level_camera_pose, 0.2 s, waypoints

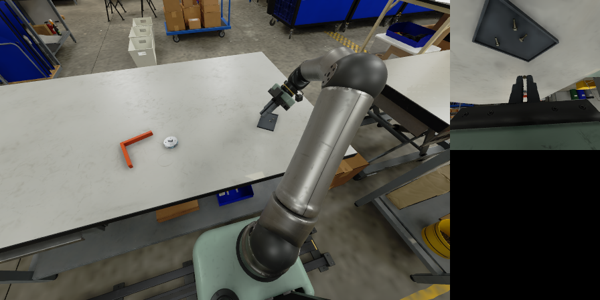R 170 485 565, -65 72 -25, 36 0 -93, 6. Base. Camera 549, 0 80 60, 100 0 0
R542621391435572475536500407006 B500500500

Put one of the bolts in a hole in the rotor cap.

R525614386445582481534501406000 B500499500
